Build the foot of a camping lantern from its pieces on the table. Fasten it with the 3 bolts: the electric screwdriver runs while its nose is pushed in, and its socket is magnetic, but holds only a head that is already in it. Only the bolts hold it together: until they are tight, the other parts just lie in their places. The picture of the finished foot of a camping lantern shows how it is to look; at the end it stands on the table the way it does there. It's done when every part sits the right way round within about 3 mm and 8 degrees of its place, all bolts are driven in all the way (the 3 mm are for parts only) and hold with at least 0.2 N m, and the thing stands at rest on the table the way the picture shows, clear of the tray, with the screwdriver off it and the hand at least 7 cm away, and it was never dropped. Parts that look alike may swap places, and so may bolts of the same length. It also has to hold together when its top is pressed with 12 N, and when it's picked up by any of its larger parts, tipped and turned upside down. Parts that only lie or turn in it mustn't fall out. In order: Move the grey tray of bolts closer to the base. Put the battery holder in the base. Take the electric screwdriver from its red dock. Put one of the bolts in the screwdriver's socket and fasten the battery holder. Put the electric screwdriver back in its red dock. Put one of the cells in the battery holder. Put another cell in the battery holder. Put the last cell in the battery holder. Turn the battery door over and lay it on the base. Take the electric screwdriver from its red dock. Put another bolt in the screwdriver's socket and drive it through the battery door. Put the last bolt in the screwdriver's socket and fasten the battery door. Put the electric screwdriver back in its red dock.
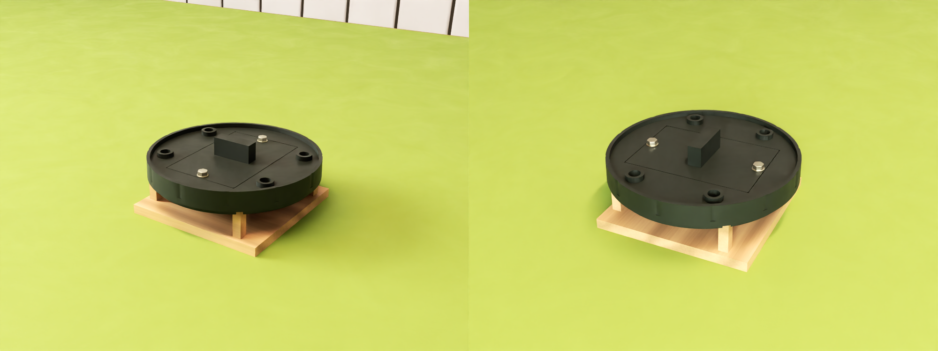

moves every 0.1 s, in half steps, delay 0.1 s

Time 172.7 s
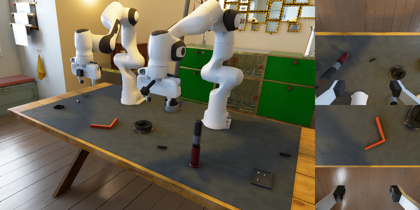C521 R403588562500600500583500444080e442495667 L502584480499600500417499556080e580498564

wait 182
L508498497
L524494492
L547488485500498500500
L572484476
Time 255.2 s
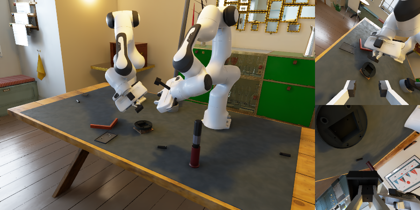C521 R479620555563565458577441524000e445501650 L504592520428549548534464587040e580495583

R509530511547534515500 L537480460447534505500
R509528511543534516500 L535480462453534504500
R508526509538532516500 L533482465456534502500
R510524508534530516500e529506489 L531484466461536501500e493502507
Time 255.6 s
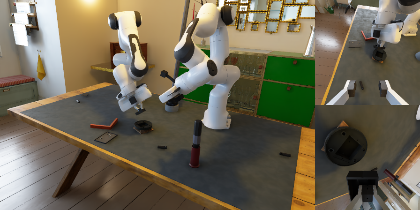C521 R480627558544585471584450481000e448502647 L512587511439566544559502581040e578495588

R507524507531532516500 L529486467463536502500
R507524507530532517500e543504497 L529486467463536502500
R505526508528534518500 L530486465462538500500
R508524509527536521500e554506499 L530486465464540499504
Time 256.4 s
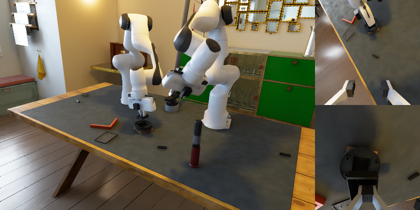C521 R483637561509599494568490427000e469506646 L525581496462587532592532524044e578495588

R504530507513526518500 L543492456459556495500
R500526504504512510500 L543496456461556494504e496502505
L542504457462558493500
R503504501 L542514457465558489500
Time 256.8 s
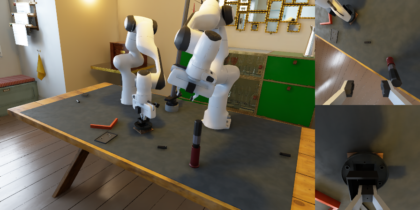C521 R483642562500600500558500418000e474509644 L535580487476595518593528474048e578495588

R502500499500498500500 L544532458468560487500
L539542461472558485506
L529542470483542487500
L516532480489526490500e521496473
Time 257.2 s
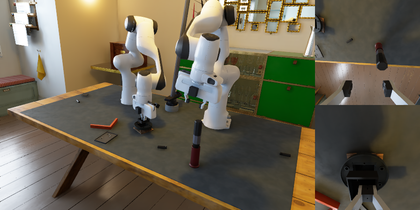C521 R483642562500600500559500419000e474509644 L543587479490599506576511436054e581495583

L514526484491520494500e531496471
L513524487493520493500e537496469
L513526487493518493500e538498467
L511522488494516494505e531500471
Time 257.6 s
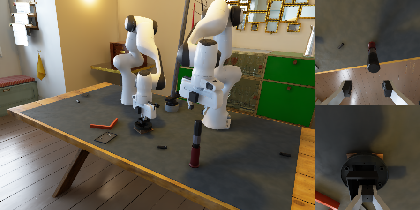C521 R483642562500600500559500419000e474509644 L545592476496600501566503425054e588494577

L508518490497514495500
L506514491498512497500e518502479
L506510494498508497497
hold
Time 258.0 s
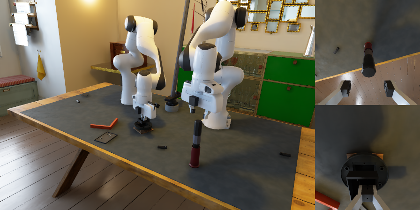C521 R483642562500600500559500419000e474509644 L547595474499600499559500419059e592494573

hold
L500500500
hold
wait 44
R500502500504502500500
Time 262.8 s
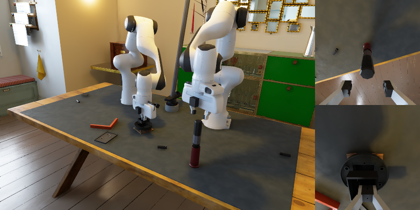C521 R483642562500600500559500419000e474509644 L547596474500600499559500419056e592494573

R500506500509502499500
R500510500512502500500
R500510500513500501500
R500510500513502501500
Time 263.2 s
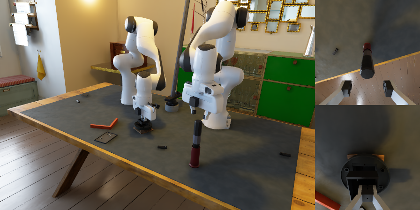C521 R484644562500600507558506419000e475511641 L547596474500600499559500419056e592494573

R500510500513502501500
R499510503512502500500
R500508500509500499500
R500506500504500500500
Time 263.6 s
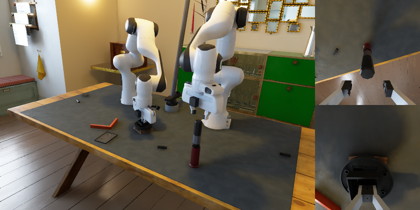C521 R483646562499599516557513419000e476513639 L547596474500600499559500419056e592494573

R502508499
hold
R501502497
R501500497496500498500
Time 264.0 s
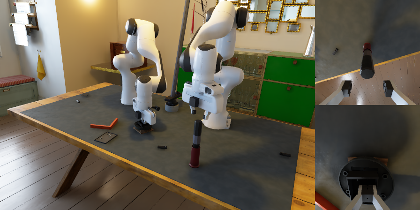C521 R484647562499599516557514419000e476514638 L547596474500600499559500419056e592494573

R501502497493500497500
R499502498491500494500
R502502499490502492500
R499502498491502494500
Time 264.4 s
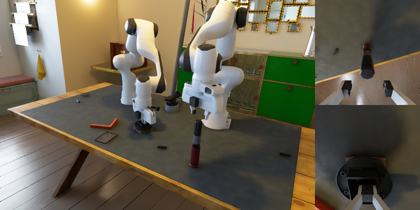C521 R484647562504599510557506418000e475513638 L547596474500600499559500419056e592494573

R497502499492500495500
R494502499493500497500
R496502500496500500500
R496502498
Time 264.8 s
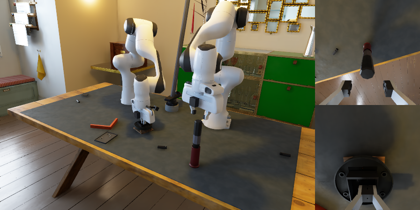C521 R483648561505600506557502418000e474513638 L547596474500600499559500419056e592494573

R496504498498500504500
R499504498496500505500
R502504499496500505500
R499504498497500507500
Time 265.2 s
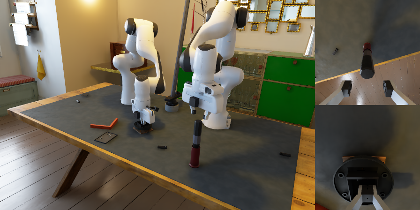C521 R483648561503600504557501418000e475513639 L547596474500600499559500419056e592494573

R499508498495500508500
R500510500494500506500
R499510503496500505500
R501510502
